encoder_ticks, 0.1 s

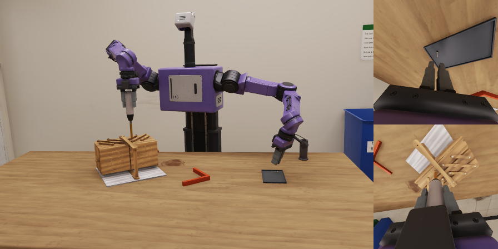R joints 136 22 51 86 -18 -95 59, 526 -110 1083, 1 0 -100, 26 -96 0, 35. L joints 143 102 25 88 -48 -106 -87, 355 533 817, -13 -32 -94, 93 -38 0, 11. Torso joints 730. Base. Camera 1859 765 1324, -89 -39 -21, -40 92 -4
3596,2294,2631,3029,1847,968,2717,35,3680,3211,2330,3055,1498,837,1056,11,730,0,0,2048

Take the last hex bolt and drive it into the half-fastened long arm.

3594,2296,2629,3035,1841,976,2715,1,3680,3212,2331,3055,1498,836,1056,11,730,0,0,2048
